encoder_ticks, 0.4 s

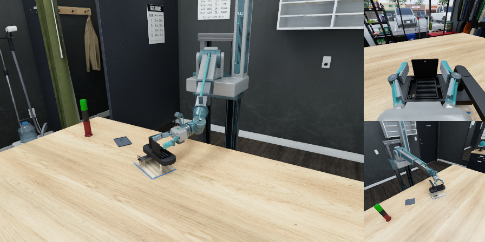R joints -20 66 91 71 -107 -43 -61, 792 120 897, 93 -35 -12, -35 -94 1, 74. Torso joints 690. Base. Camera 1584 741 1378, -79 -50 -35, -53 85 -2
1816,2795,91,71,828,1555,1350,74,690,0,0,2048

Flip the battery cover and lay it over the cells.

1814,2776,94,75,754,1524,1415,74,690,0,0,2048
